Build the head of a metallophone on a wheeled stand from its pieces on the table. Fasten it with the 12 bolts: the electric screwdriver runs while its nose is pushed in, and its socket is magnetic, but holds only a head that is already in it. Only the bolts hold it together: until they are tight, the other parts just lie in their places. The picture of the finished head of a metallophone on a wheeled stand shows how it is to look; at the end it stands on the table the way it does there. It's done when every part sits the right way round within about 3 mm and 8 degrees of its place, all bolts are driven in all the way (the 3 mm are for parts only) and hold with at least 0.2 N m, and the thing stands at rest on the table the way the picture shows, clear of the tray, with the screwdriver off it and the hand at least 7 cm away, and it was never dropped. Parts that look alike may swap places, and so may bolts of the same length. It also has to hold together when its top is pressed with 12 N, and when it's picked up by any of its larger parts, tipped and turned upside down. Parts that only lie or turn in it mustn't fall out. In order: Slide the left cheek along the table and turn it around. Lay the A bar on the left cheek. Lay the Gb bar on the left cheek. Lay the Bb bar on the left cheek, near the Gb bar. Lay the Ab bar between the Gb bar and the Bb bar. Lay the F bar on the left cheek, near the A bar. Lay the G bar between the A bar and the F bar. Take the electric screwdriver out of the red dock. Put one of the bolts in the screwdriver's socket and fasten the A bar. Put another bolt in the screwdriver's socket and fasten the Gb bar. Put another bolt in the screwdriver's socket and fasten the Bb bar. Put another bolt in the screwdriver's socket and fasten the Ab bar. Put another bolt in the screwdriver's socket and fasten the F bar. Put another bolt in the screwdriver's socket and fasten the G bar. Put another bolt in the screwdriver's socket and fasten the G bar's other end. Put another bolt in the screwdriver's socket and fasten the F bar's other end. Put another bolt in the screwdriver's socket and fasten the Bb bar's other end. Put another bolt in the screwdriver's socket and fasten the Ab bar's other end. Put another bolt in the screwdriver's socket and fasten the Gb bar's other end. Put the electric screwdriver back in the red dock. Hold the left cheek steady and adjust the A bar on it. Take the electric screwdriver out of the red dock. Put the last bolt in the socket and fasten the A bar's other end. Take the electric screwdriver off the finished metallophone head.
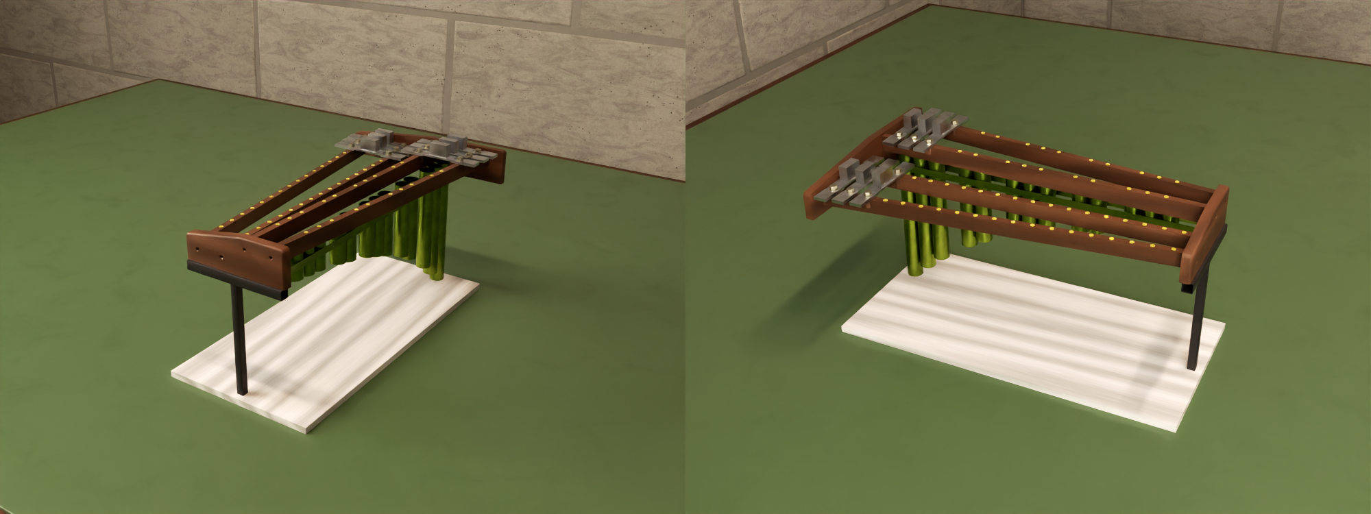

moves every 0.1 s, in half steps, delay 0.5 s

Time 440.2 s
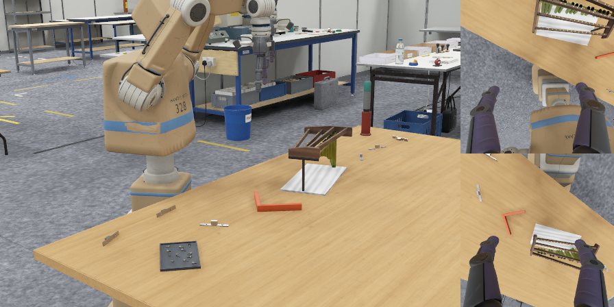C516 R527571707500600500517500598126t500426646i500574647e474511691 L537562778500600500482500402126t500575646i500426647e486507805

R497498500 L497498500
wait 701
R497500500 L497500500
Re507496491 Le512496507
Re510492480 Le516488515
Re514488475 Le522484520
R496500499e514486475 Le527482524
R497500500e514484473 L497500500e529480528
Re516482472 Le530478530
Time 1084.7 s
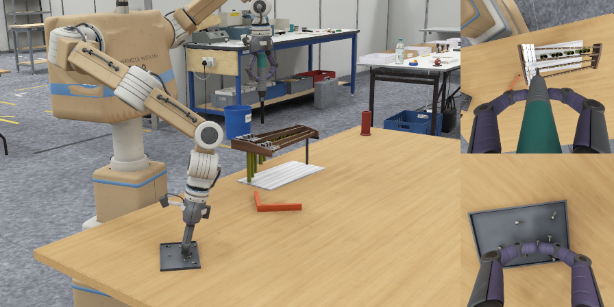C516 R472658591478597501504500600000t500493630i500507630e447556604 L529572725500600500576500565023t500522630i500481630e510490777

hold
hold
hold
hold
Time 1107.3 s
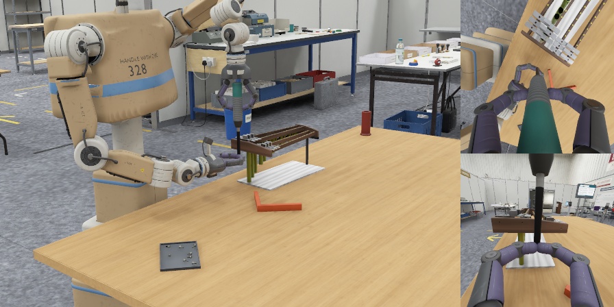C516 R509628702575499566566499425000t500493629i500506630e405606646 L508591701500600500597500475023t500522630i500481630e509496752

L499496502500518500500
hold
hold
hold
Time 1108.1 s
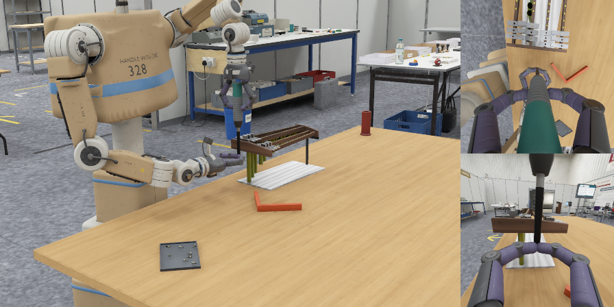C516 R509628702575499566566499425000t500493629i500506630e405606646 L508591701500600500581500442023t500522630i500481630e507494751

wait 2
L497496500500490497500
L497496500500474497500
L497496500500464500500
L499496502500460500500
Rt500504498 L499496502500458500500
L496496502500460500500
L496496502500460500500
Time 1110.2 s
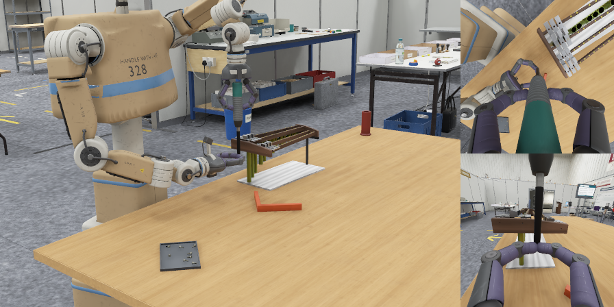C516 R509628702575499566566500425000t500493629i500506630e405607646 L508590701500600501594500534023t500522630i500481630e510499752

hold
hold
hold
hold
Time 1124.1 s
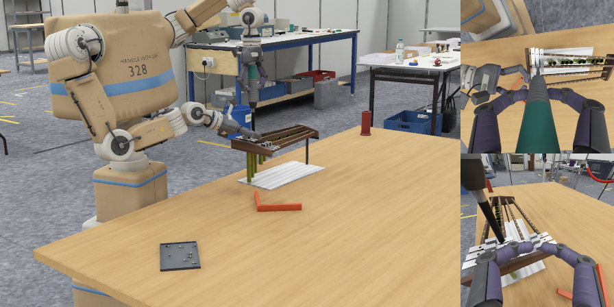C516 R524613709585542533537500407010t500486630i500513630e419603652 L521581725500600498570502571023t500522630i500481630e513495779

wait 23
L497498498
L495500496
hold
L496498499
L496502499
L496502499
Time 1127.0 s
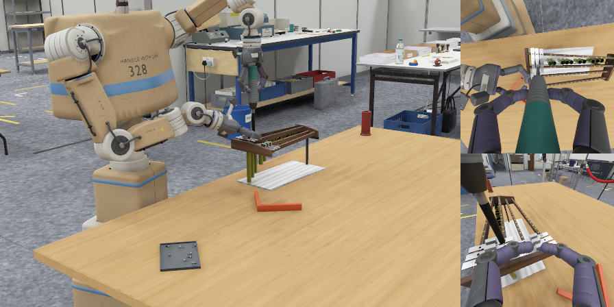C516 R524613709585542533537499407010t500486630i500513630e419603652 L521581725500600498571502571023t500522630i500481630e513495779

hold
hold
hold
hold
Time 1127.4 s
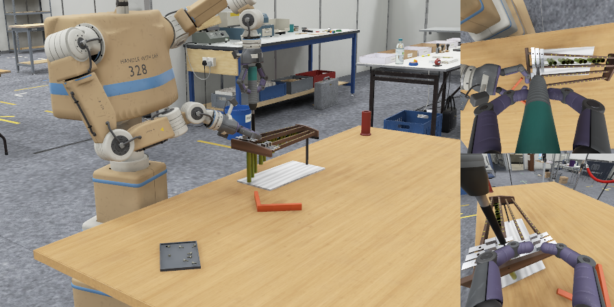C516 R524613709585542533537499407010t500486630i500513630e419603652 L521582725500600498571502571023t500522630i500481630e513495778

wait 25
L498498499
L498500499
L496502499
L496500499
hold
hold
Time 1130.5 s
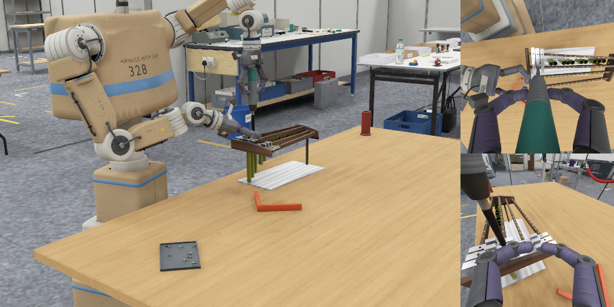C516 R524614709585542533537499407010t500486630i500513630e419603652 L521583725500600498571502571023t500522630i500481630e514496778

hold
hold
hold
hold
hold
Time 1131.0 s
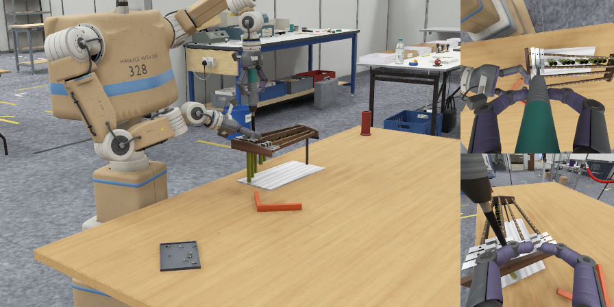C516 R524614709585542533537499407010t500486630i500513630e419603652 L521583725500600498571502571023t500522630i500481630e514496778

hold
hold
hold
hold
hold
Lt500487494
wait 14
L498500499
L498504499
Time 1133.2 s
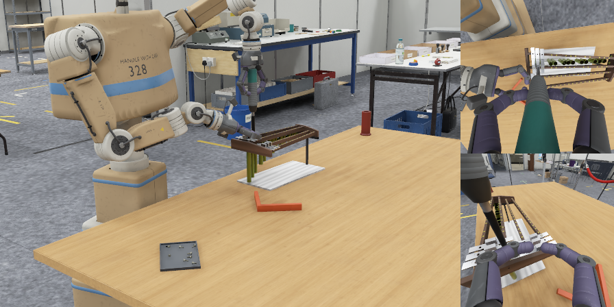C516 R524614709585542533537499407010t500486630i500513630e419603652 L521583725500600498571502571023t500522630i500481630e514496778

L497506500
Li500521487
L497504500
L498504499
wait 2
L496504499
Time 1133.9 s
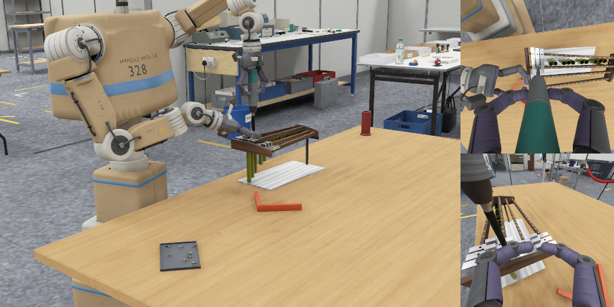C516 R524614709585542533537499407010t500486630i500513630e419603652 L521584725500600498571502571024t500522630i500481630e514496778

hold
hold
L497502500
hold
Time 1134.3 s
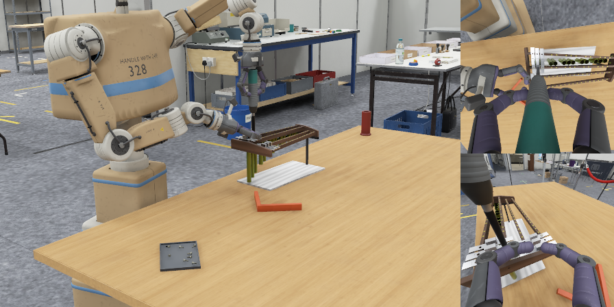C516 R524614709585542533537499407010t500486630i500513630e419603652 L521584725500600498571502571024t500522630i500481630e514497778

hold
hold
hold
hold
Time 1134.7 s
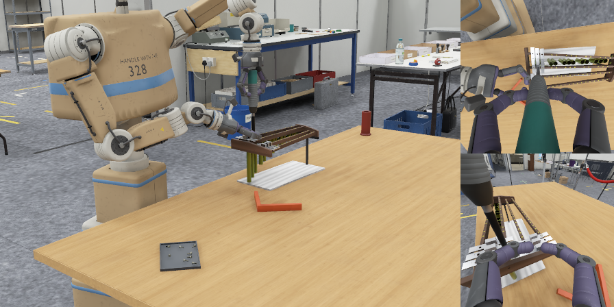C516 R524613709585542533537499407010t500486630i500513630e419603652 L521584725500600498571502571024t500522630i500481630e514497778

hold
hold
hold
hold
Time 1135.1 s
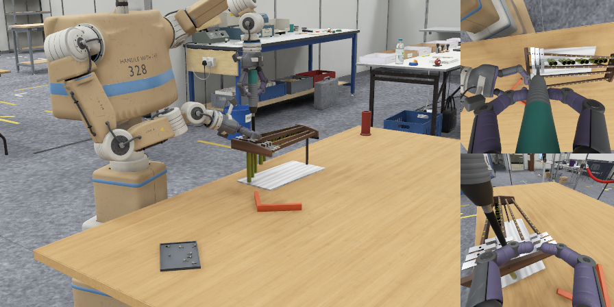C516 R524613709585542533537499407010t500486630i500513630e419603652 L521584725500600498571502571024t500522630i500481630e514497778

hold
hold
hold
hold
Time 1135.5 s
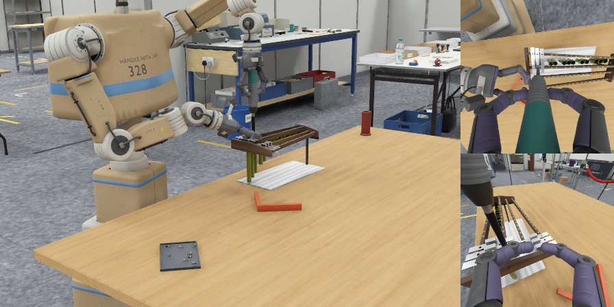C516 R524613709585542533537499407010t500486630i500513630e419603652 L521585725500600498571502571024t500522630i500481630e514497778

hold
hold
hold
hold
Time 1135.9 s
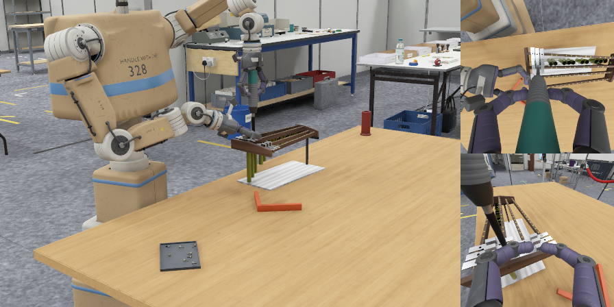C516 R524613709585542533537499407010t500486630i500513630e419603652 L521585725500600498571502571024t500522630i500481630e514497778

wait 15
L496506499
L496510499
L497512500
L497512500
L497512500
L497514500
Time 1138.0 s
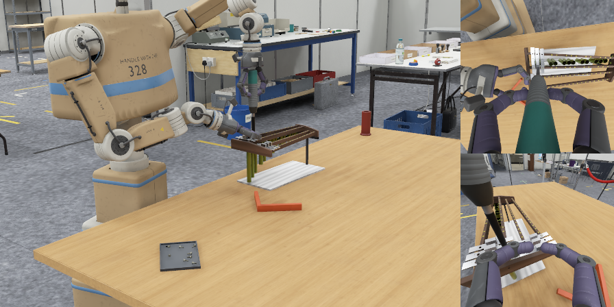C516 R524613709585542533537499407010t500486630i500513630e419603652 L521585725500600498571502571024t500522630i500481630e514497778

L497516500
Lt500487494i500520490
hold
L499516502
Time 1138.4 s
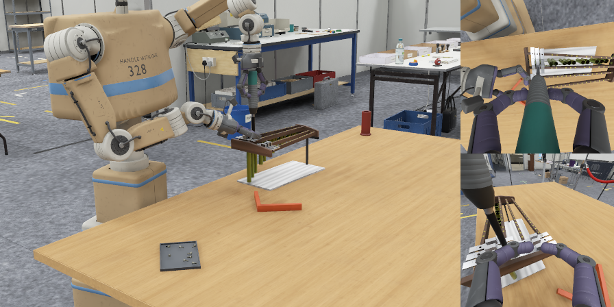C516 R524613709585542533537499407010t500486630i500513630e419603652 L521586725500600498571501571024t500522629i500481629e515497778

hold
L496516502
hold
hold
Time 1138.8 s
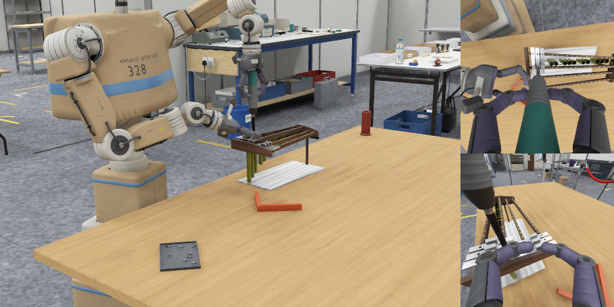C516 R524613709585542533537499407010t500486630i500513630e420603652 L521586724500600498571501571024t500522629i500481629e515498777

hold
hold
hold
hold
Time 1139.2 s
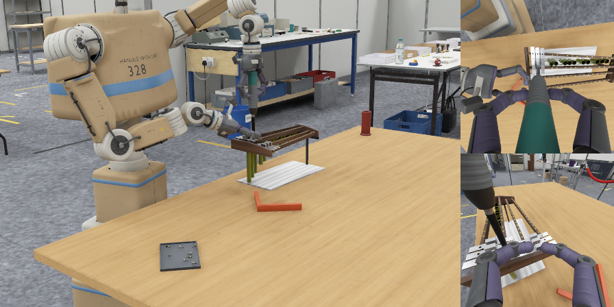C516 R524613709585542533537499407010t500486630i500513630e420603652 L521586724500600498570501571024t500522629i500481629e515498777

hold
L498518503
hold
L498516503
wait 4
L496518502
hold
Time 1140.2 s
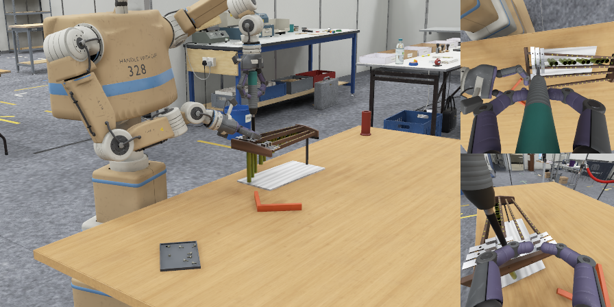C516 R524613709585542533537499407010t500486630i500513630e420603652 L521586724500600498571501571024t500522629i500481629e515498777

L496516502
hold
hold
hold
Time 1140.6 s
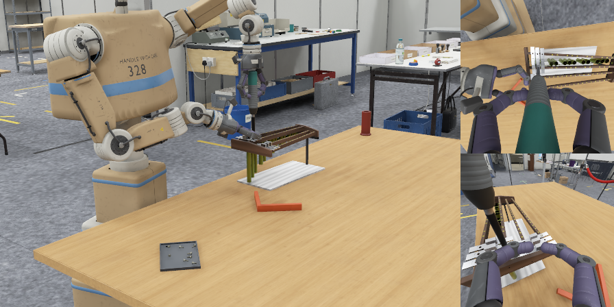C516 R524613709585542533537499407010t500486630i500513630e420603652 L521586724500600498570501571024t500522629i500481629e515498777

hold
L498518503
hold
hold
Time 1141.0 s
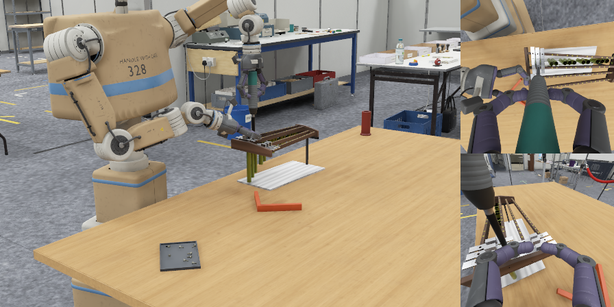C516 R524613709585542533537499407010t500486630i500513630e420603652 L521586724500600498570501571024t500522629i500481629e515498777

L498516503
hold
hold
hold
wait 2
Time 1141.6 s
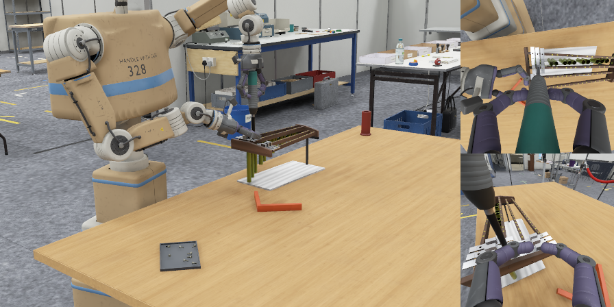C516 R524613709585542533537499407010t500486630i500513630e420603652 L521586724500600498571501571024t500522629i500481629e515498777

Le549608505
hold
R500498500
hold
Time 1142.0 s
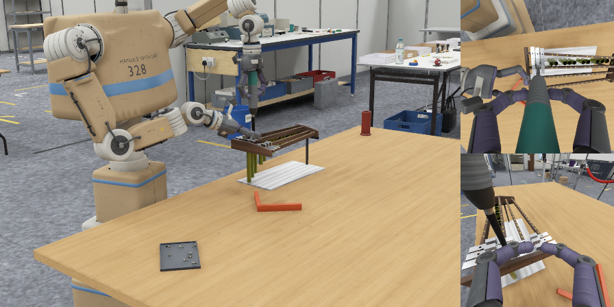C516 R524613709585542533537499407010t500486630i500513630e420603652 L521586724500600498571501571024t500522629i500481629e515498777

hold
hold
hold
hold
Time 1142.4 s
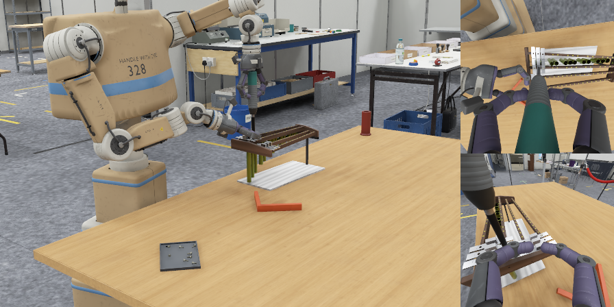C516 R524613709585542533537499407010t500486630i500513630e420602652 L521586725500600497571502571024t500522629i500481629e521510778

hold
hold
hold
hold
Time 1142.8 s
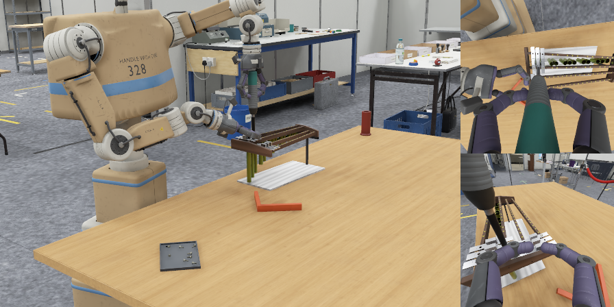C516 R524613709585542533537499407010t500486630i500513630e419603652 L521586724500600497571502571024t500522629i500481629e521510778

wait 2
L497512500
L499502502506500499500
L502496507503500502500e492482497
L507496513495500506500e493484525
L513500523487500513500i500521489e495496549
L518504529484500518500e496504560
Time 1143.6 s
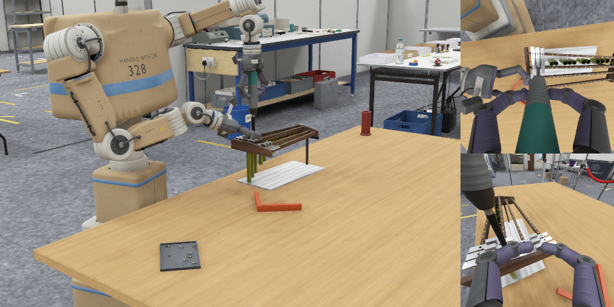C516 R524613709585542533537499407010t500486630i500513630e420603652 L521586724500600497571502571024t500522629i500481629e521510778

L523508533480500520500e497510563
L522508530480500520500e496512558
L521510529482500519500
L519510525485500516500
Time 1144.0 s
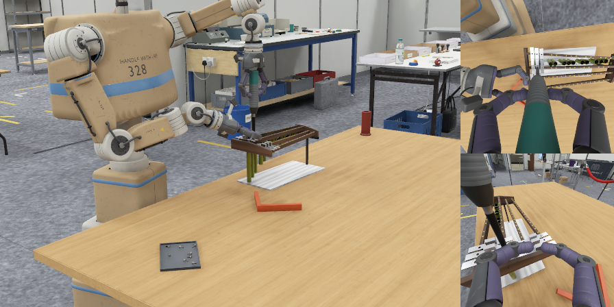C516 R524613709585542533537499407010t500486630i500513630e419603652 L523585726495600494570507571024t500521630i500481630e519507783

L512506517489500511500
L507500508
L500492503t500487493e498492496
L499482502i500521488
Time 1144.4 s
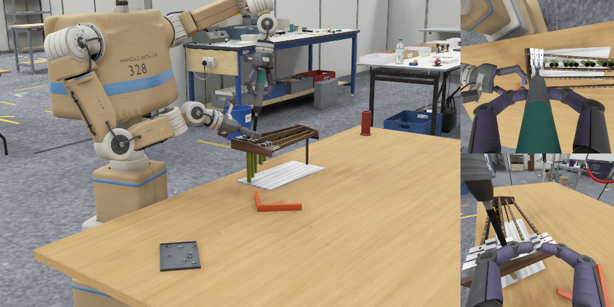C516 R524613709585542533537499407010t500486630i500513630e419602652 L527586731482597481568526568024t500521630i500481630e518510796

L502472504
L504464505
L504466505
hold
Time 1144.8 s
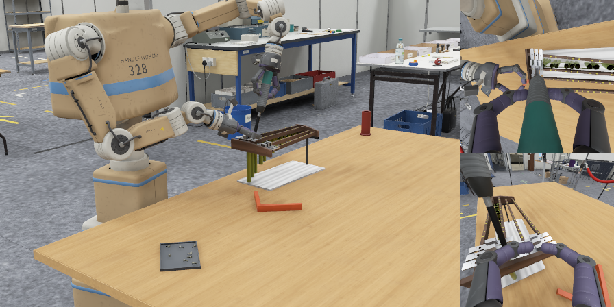C516 R524613709585542533537499407010t500486630i500513630e419602652 L530587734475593474566536566024t500522630i500481630e518511799

hold
L496496499
hold
hold
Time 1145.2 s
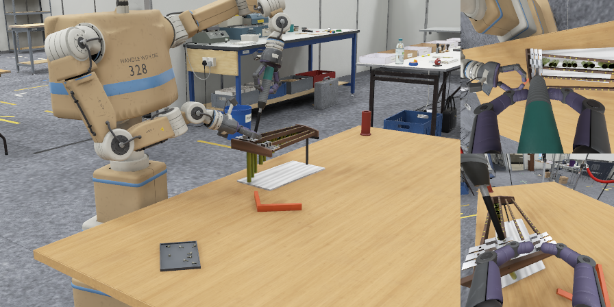C516 R524613709585542533537499407010t500486630i500513630e419603652 L531582736476594474566535566023t500522630i500481630e516508799

hold
hold
hold
hold
hold
